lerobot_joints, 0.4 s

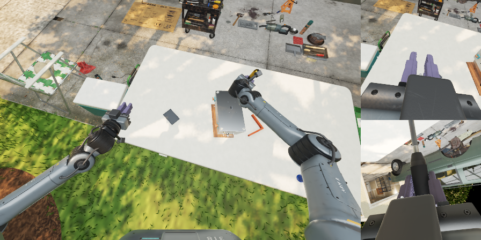R joints 51 35 -71 66 2 -67 -80, 721 -396 1100, 63 -60 -50, 72 68 9, 30. L joints 2 63 -38 129 12 -42 54, 506 247 1187, 89 -16 -42, -18 -98 0, 18. Torso joints 651. Base. Head 0 69. Camera 216 0 1758, 36 0 -93, 0 -100 0
{"right_j1.pos": 51.3, "right_j2.pos": 34.9, "right_j3.pos": -70.7, "right_j4.pos": 65.8, "right_j5.pos": 2.1, "right_j6.pos": -67.3, "right_j7.pos": -79.8, "right_grip.pos": 32, "left_j1.pos": 2.3, "left_j2.pos": 62.7, "left_j3.pos": -37.5, "left_j4.pos": 129.1, "left_j5.pos": 11.9, "left_j6.pos": -42.3, "left_j7.pos": 54.1, "left_grip.pos": 19, "t1.pos": 651.3, "forward.pos": 0.0, "left.pos": 0.0, "turn_left.pos": 0.0, "pan.pos": 0.0, "tilt.pos": 68.8}

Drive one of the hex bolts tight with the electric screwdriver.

{"right_j1.pos": 51.1, "right_j2.pos": 35.0, "right_j3.pos": -70.7, "right_j4.pos": 66.2, "right_j5.pos": 2.1, "right_j6.pos": -67.6, "right_j7.pos": -79.8, "right_grip.pos": 0, "left_j1.pos": 2.4, "left_j2.pos": 62.8, "left_j3.pos": -37.5, "left_j4.pos": 129.2, "left_j5.pos": 11.8, "left_j6.pos": -42.3, "left_j7.pos": 54.2, "left_grip.pos": 19, "t1.pos": 651.2, "forward.pos": 0.0, "left.pos": 0.0, "turn_left.pos": 0.0, "pan.pos": 0.0, "tilt.pos": 68.8}
